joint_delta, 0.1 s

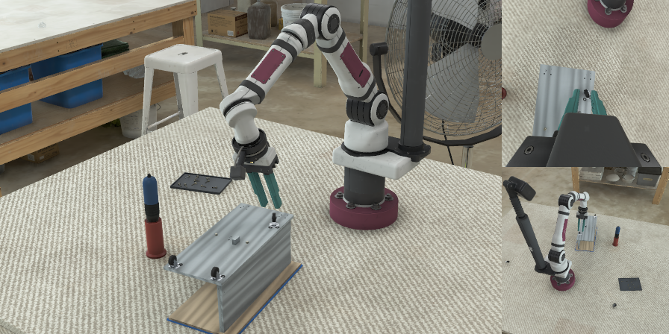R joints 4 32 89 -28 94 136, 356 -24 178, -34 4 -94, -17 98 10, 22. Camera 1475 824 887, -71 -57 -41, -61 79 -3

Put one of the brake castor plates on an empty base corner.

R468444579502386469500
